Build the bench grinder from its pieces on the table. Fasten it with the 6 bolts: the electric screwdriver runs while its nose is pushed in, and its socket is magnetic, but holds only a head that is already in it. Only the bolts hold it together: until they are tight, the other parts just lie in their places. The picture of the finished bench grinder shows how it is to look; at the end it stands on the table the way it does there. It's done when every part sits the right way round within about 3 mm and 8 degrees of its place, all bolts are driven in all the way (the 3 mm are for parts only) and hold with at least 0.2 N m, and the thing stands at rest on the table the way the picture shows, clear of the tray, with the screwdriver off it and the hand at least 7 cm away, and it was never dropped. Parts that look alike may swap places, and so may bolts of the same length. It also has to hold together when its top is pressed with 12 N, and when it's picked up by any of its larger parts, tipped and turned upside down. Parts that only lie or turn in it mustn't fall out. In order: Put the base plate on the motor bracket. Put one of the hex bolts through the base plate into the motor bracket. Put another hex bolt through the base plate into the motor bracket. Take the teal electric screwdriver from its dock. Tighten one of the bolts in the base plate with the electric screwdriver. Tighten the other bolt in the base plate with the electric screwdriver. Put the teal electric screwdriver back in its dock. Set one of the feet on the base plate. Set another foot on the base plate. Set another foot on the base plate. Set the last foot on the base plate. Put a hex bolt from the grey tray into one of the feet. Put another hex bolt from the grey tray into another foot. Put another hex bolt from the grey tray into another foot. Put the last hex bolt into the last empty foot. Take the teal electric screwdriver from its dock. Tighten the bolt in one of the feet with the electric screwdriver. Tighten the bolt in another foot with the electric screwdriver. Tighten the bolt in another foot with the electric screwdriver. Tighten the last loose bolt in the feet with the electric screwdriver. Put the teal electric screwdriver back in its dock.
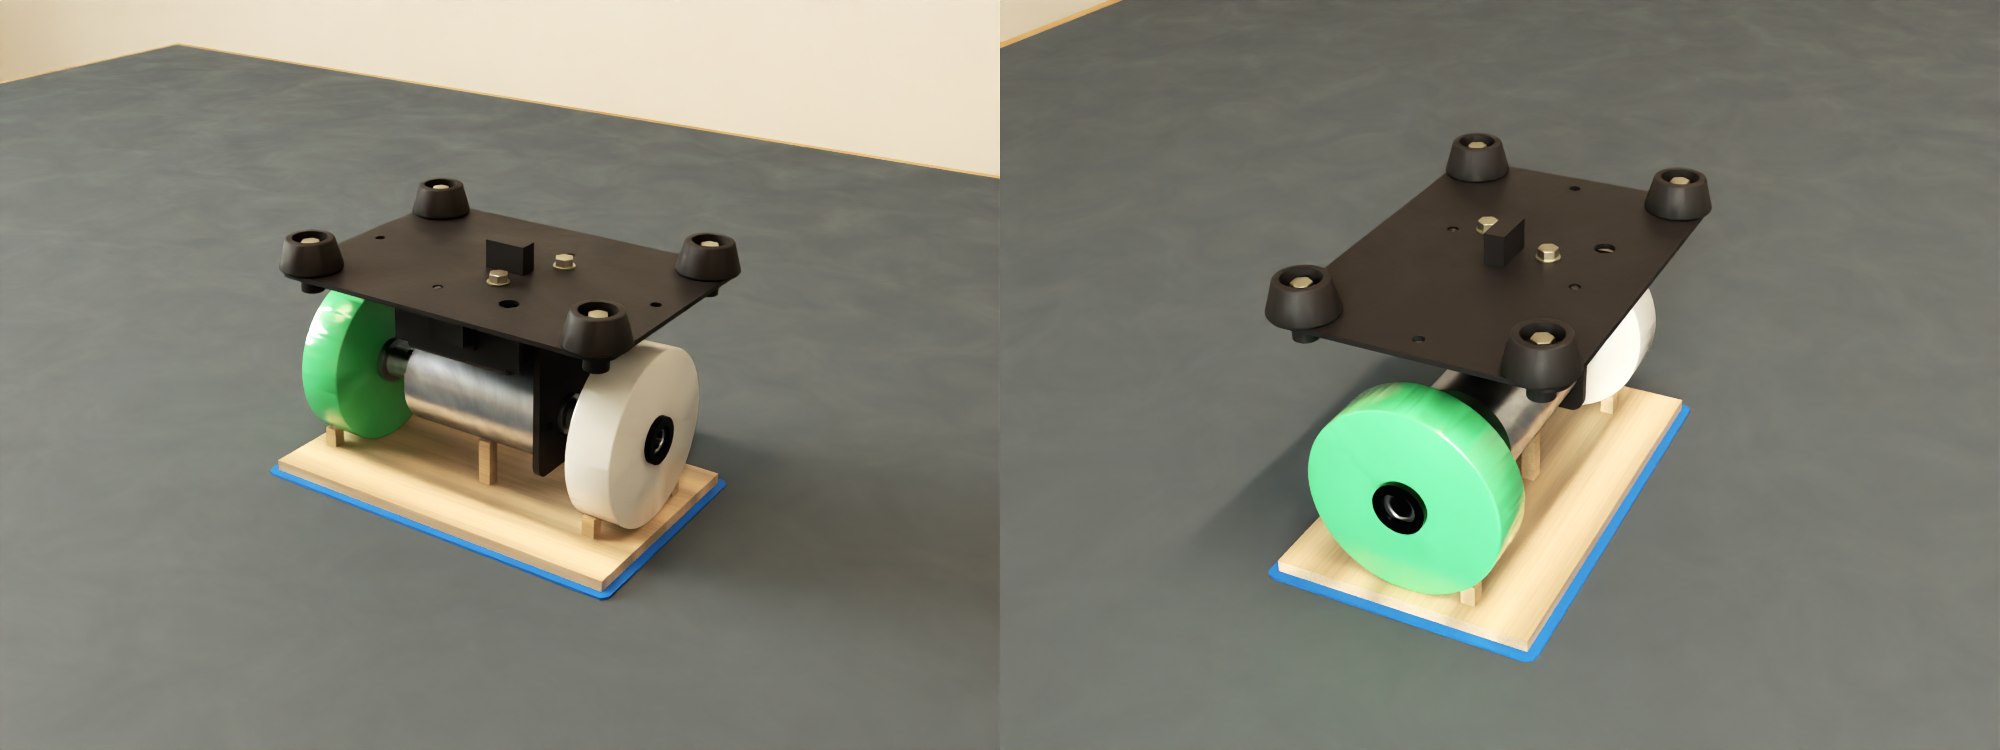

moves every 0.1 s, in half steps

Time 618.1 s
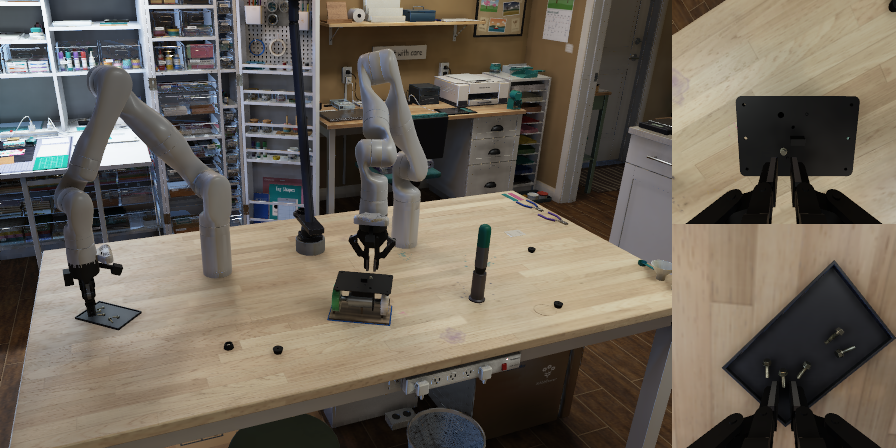C523 R334720603499600500547500412012e355570632 L524689618498600501401498517013e528565683

Re459508543 Le558490485
hold
hold
hold
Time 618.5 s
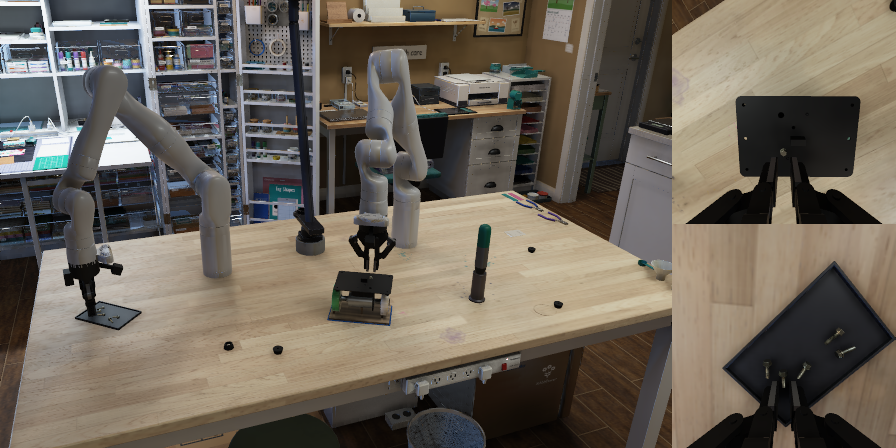C523 R334720603499600500547501412012e350571638 L524689618498600501401498517013e536563681

hold
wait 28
R500500500500500500494
R500500500500500500494
R500500500500500500494
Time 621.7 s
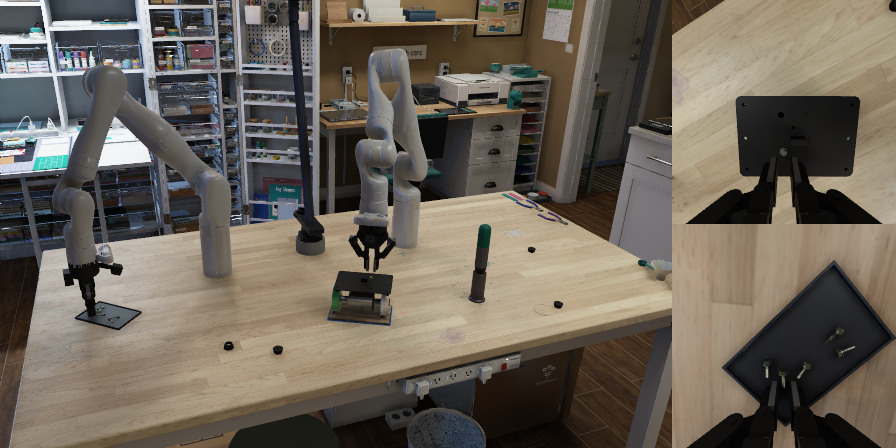C523 R334720603499600500547500412012e349571638 L524689618498600501401498517013e536563681

hold
hold
hold
hold
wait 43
